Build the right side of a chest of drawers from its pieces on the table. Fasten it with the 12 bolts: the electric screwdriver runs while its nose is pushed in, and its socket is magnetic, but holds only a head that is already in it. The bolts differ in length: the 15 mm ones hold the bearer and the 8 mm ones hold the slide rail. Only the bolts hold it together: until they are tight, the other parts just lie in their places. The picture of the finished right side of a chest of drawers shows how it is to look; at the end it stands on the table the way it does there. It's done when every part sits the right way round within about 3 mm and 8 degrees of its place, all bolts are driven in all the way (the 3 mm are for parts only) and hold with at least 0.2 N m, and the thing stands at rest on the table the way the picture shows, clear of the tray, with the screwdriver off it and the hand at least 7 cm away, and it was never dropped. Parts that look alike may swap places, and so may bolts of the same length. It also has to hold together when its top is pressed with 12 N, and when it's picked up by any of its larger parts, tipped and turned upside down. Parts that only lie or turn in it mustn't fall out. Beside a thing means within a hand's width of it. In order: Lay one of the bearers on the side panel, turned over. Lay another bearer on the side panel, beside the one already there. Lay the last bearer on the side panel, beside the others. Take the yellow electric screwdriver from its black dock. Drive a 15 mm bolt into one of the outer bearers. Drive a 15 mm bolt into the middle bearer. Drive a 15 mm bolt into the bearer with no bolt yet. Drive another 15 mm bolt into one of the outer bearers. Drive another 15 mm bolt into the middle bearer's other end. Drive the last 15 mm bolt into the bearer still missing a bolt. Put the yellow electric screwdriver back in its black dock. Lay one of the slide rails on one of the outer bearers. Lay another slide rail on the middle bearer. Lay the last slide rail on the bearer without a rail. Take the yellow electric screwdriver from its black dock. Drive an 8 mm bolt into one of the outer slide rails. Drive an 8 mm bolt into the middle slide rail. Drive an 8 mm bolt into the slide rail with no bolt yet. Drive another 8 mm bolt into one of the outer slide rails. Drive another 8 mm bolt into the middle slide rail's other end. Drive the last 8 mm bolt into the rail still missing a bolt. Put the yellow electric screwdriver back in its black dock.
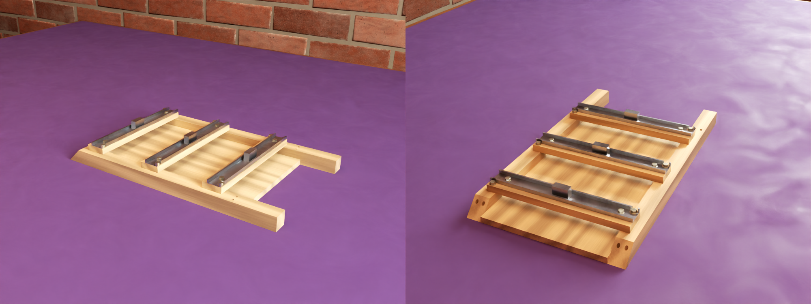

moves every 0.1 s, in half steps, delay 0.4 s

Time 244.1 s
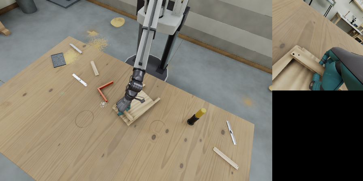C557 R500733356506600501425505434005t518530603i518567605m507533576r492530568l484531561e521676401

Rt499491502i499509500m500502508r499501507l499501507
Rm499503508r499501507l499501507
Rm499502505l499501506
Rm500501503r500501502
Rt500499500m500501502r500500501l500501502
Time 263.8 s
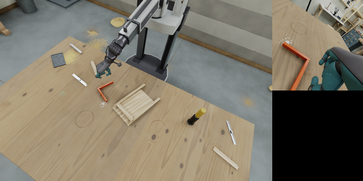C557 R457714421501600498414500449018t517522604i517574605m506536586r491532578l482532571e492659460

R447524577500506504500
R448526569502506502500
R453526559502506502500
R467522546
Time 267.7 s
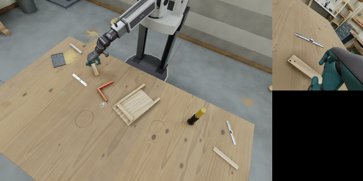C557 R434730454498600499409498458018t517522604i517574605m506536586r491532578l482532571e476673485

hold
hold
hold
hold
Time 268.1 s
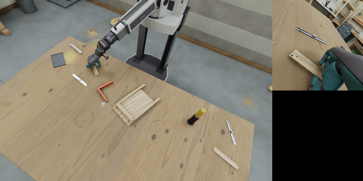C557 R434734454498600499409498458018t517522604i517574605m506536586r491532578l482532571e475676485

hold
R500502500
R500504500
R498506498
R498506498
R498506500
R500506500
R500506498
R500506498
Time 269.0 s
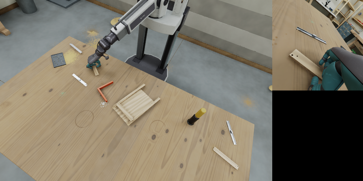C557 R434735454498600499409498458018t517522604i517574605m506536586r491532578l482532571e475677485

R500500500
hold
R498500498
hold
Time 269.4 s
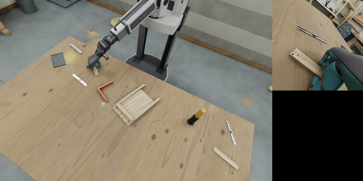C557 R434736454498600499409498458018t517522604i517574605m506536586r491532578l482532571e475677485

hold
hold
hold
hold
hold
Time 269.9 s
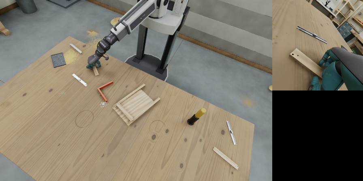C557 R434736454498600499409498458018t517522604i517574605m506536586r491532578l482532571e475677485

hold
Rt500503499i500497500
Rt500505499i500495500
hold
Rt501504500i501495500
Ri501495500
Ri501495500
Rt500502500i500495499
Rt500499500i500499499r500500499
R500502500t499501499i500497498m500499497r500499496l501500497
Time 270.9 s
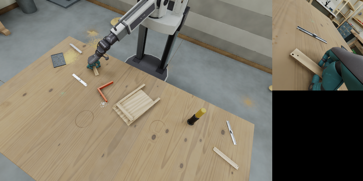C557 R434736454498600499409498458010t517527604i518568605m506536586r491532578l482532571e475677485

Rm500498496l501499496
Rt500503499i500496499m500498496r500499496
R498502498t500503499m500498496r500499496l501499496
Rm500498496r500499496
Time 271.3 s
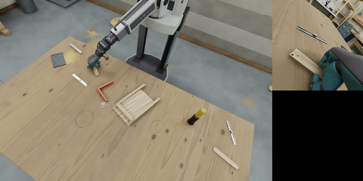C557 R434736454498600499409498458009t518527604i518566605m506536586r491532578l482532570e475677485

R498504498m500499496r500499496l501500497
Rm500499496r500499496l501500498
R498502498r500499496l500500498
Rm500500497
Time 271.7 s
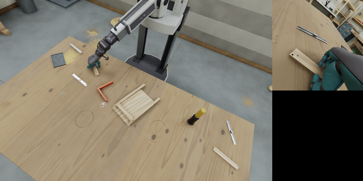C557 R434736454498600499409498458006t517528604i518565605m506534581r491530573l483531565e475677485

Rr500500497
hold
hold
hold
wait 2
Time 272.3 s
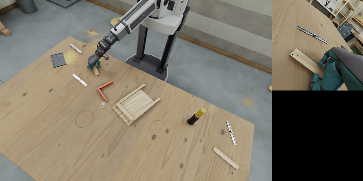C557 R434736454498600499409498458006t518528604i518566605m507533575r492529568l483531561e475677485

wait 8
R498494500
R498478498
R498460498
R500448498
R500444498
R502444500
R502452502
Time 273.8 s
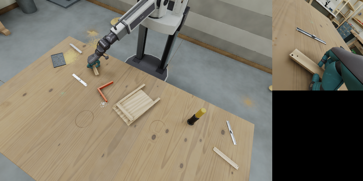C557 R434731454498600499409498458006t518529604i518566605m507533575r492529568l483531561e475674485

R500472500
hold
hold
hold
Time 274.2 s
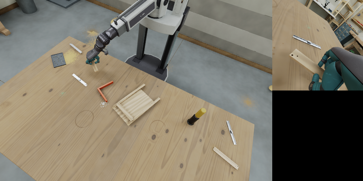C557 R434720454498600499409498458006t518529604i518566605m507533575r492529568l483531561e476664486

hold
hold
hold
hold
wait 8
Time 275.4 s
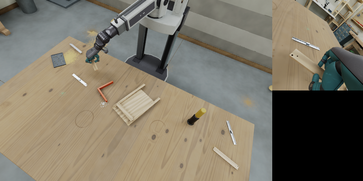C557 R434719454498600499409498458006t518529604i518566605m507533575r492529568l483531561e476663486

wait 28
R509498489502498500500
R524490472502496498500
R541486455500494498500
R555484443500494498500
R560486434500494498500
R560488430500494498500
R562490430500492498500
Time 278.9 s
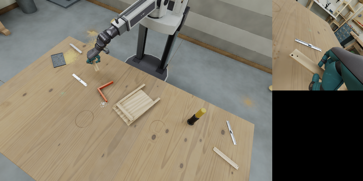C557 R439717449499600499410499456006t518529604i518566605m507533575r492529568l483531561e480662482

R566492432500492498500
R572496434500492498500
R574498433500492498500
R572500434500492498500i501497499
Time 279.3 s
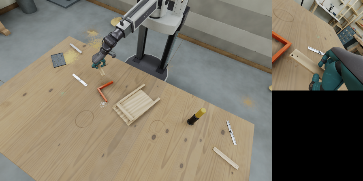C557 R452714435499600500413499451006t518529604i518566605m507533575r492529568l483531561e489659471

R568502434500494496500
R568504432500494496500
R568506432500492498500
R568510430500492498500
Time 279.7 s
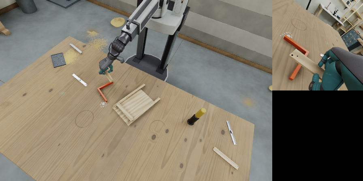C557 R468714421500600500415500447006t518529604i518566605m507533575r492529568l483531561e501659460

R566512428500492496500
R566512428500492496500t500502498
R566510432500492498500
R566512436498494498500
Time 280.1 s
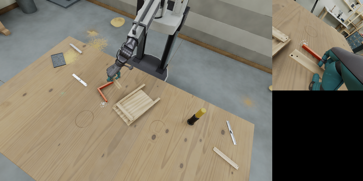C557 R482715407501600501418501443006t518529604i518566605m506533575r492529568l483531561e511660448

R566516438498494498500
R562520438500492498500
R558520436500492496500
R555522441500494496500
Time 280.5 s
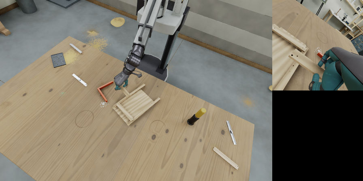C557 R497718392502600501421503439005t518529604i518566606m506533575r492529568l483531561e522662435

R547524447500494498500
R538528458
R526530470
R513524485500498498500
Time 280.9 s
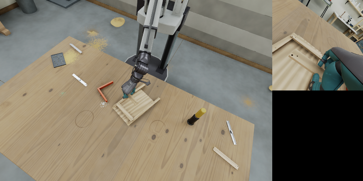C557 R510722379504600502424504435005t518529604i518566606m506533575r492529568l483531561e531665423

R504512496
hold
hold
hold
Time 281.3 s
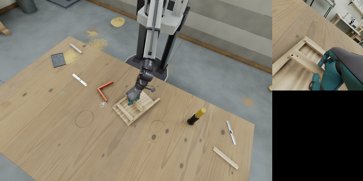C557 R516728372504600502426504433005t518529604i518566606m506533575r492529568l483531561e535671417

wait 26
Ri500496498
hold
hold
hold
hold
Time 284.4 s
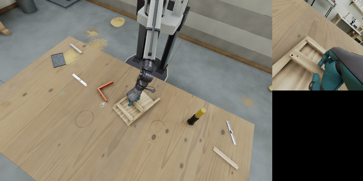C557 R516728372505600502426505433005t518529604i518566605m506533575r492529568l483531561e535671417

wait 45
Rt499502499
hold
hold
hold
hold
hold
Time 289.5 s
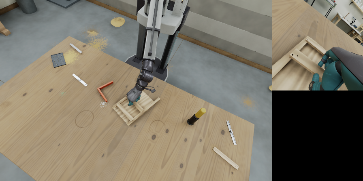C557 R516728372505600502426505433005t518529604i518566605m506533575r492529568l483531561e535671417

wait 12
Rt500502498
hold
hold
hold
hold
hold
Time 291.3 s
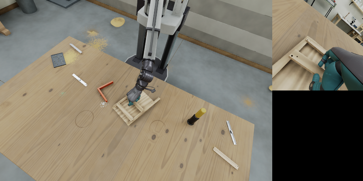C557 R516728372505600502426505433005t517529604i518566605m506533575r492529568l483531561e535671417

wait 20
R498500498498500500500
R500502498
R500504498498502500500
R500504498
R500504498
R500504500
hold
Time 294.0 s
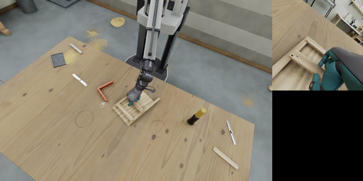C557 R517729372504600501426504433005t517529604i518566605m506533575r492529568l483531561e536672417

R498502500
hold
hold
hold
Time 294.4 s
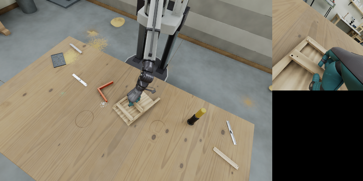C557 R517730372504600500425503434005t517529604i518566605m506533575r492529568l483531561e536672417

hold
hold
Ri501496499
hold
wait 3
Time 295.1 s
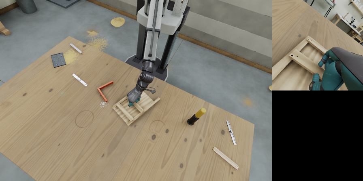C557 R517730372504600500425503434005t517529604i518566605m506533575r492529568l483531561e536673417

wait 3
Rt501502499
hold
hold
R496502500500498500500
hold
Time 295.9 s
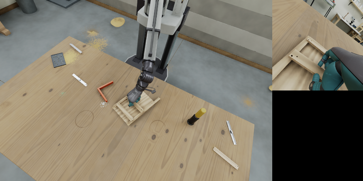C557 R517730372504600500425503434005t517529604i518566606m506533575r492529568l483531561e536673417

R498502500
R498504500
R498504500
R498504500
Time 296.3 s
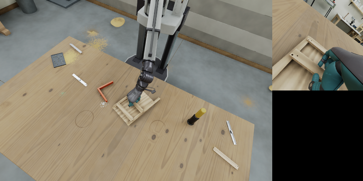C557 R517730372504600501426503433005t518529604i518566606m506533575r492529568l483531561e536673417

R498502500
R498500500
R498498500
hold
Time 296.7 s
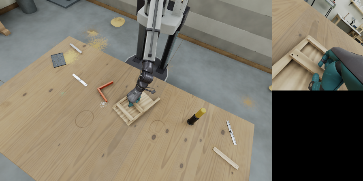C557 R517731372504600501426503433005t518529604i518566605m506533575r492529568l483531561e536674417

hold
hold
hold
hold
Rt499502498
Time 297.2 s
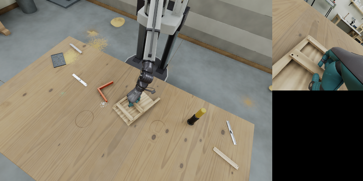C557 R517731372504600501426503433005t518529604i518566606m506533575r492529568l483531561e536674417

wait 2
Rt500501499i500498499r500500499
Rt500501500i500499500r500500499
Rt500499500i500501500r499500500
Rr499500500
Rt500498500i500502500m500500501r500500501
Rm500501504r500501503l500500502
Rm500502508
R496502500m500502508r500501507l499501507
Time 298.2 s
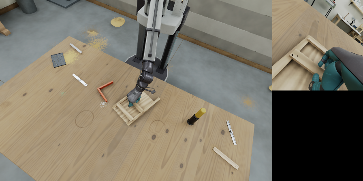C557 R517731372504600500426503433006t518529604i518567606m507533575r491529568l483531561e536674417

R496504500m500502507r500501506l499502507
R496504500r500501505
R498504500l500501503
hold
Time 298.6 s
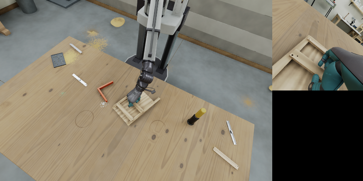C557 R517731372504600501426503433009t518527604i518568606m507535582r491530572l483531564e536674417

Rt500503500i500497499m500501501r500500501
Rt500501500i500498499
Rt500503499i500496498m500499497r500500497l501499498
Rt500503499m500498496r500499496l501499496
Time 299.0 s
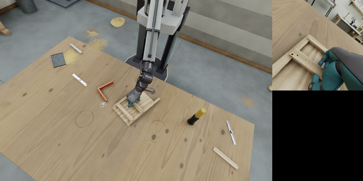C557 R516732372504600501426503433009t518528604i518567605m507536586r491531578l482532570e535674417

Rm500498496r500499496
Rt500503499m500498496r500499496l501499496
Rm500498496r500499496l501499496
R498500500i501497499m500499496r500499496
Rm500499496r500499496l501500498
Rl501501498
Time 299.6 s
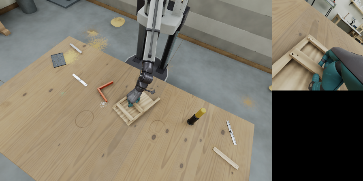C557 R516732372504600501426503433007t518529604i518566605m507534582r491530574l483531566e535674417

Ri500497499m500500497r500500497
hold
hold
hold
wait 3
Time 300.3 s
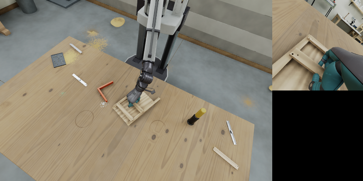C557 R516732372504600501426503433006t518529604i518566605m507533575r492529568l484531561e535674417

hold
hold
hold
hold
Rt500503499
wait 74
Rt499503498
hold
hold
hold
hold
hold
hold
hold
hold
hold
R498500500
R500500500
hold
Rt500503499
R498500502
R496502502
R494502502
hold
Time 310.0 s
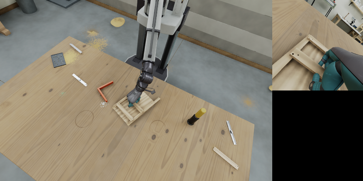C557 R517732372504600500426503433005t517529603i518567605m507533575r492529568l484531561e536675417

Ri500497499
hold
R498500498
R500502496
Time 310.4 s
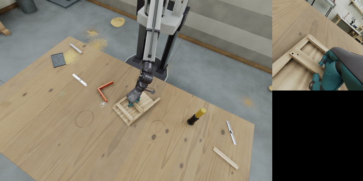C557 R516732372504600500426503433004t518530603i518565604m507533575r492529568l484531561e535675417

R500502498t500503499
R500502500
hold
R498502500
hold
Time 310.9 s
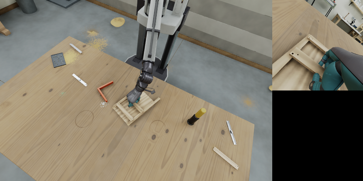C557 R517732372504600501426503433004t517530604i518565604m507533575r492529568l484531561e535675417

Rt500503499i500497499
hold
hold
Rt500502500l500500501
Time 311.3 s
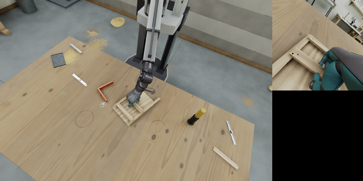C557 R517733372504600500426503433001t517532603i518563604m507533575r492529568l484531561e536675417

Rt500501500i500499500m500500502r500500501l500500502
Rm500501503r500501502l499500503
Rm500501505r500501503l499500504
Ri500499500m500501504r500501504
Rt500499500m500500501r500500501l500500501
Ri500500499m500499498r500499499l501500498
Ri500501500r500499498
Rt500499500m500500499l500500499
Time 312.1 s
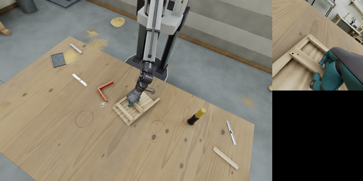C557 R517733372504600500426503433001t518532603i518564605m507534579r492530570l483531565e536675417

Rt500498500i500502500
Rt500498500i500502500l500500501
Rt499495500i499505500m500501502r500501502l500500502
Rt499492501i499508501m500501505r500501505l500501505
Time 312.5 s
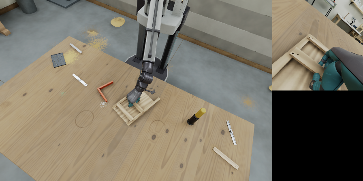C557 R517733372504600500426503433003t518531604i518565605m507533579r492529571l483531563e536675417

Rt499490502i499510500m500502506l500500502
Rt499492502i499508500m499502505r500501505l500501504
Rm499501503l499501503
Rm500501502
Rr500501501
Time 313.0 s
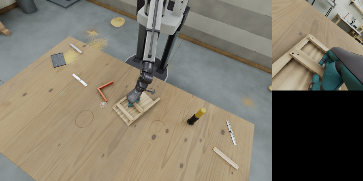C557 R517733372504600501426503433014t517524604i517572605m507535582r492530573l483531567e536675417

Rl500500501
hold
hold
hold
hold
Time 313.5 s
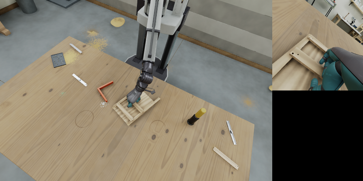C557 R517733372504600501426503433024t516518606i516578605m507537586r492531578l482532571e536675417

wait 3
R498482500
R496454500
R496434500
R498430502
R498448500
R498478500
hold
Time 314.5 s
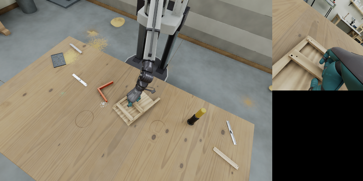C557 R516726372504600500426503433024t516518606i516578605m507537586r492531578l482532571e535668417

hold
hold
hold
hold
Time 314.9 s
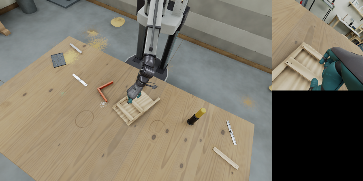C557 R516718372504600500426503433024t516518606i516578605m507537586r492531578l482532571e535662418

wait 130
R498490500
R498474498
R500472498
R500484500
hold
hold
